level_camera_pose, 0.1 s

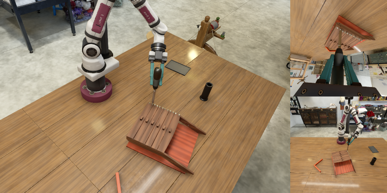R 101 615 680, -1 65 -76, 100 1 -1, 29. Camera 829, 6 72 69, 100 -8 0
R525654420499565424600501499029

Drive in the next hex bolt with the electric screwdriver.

R525654420499565424600501499000
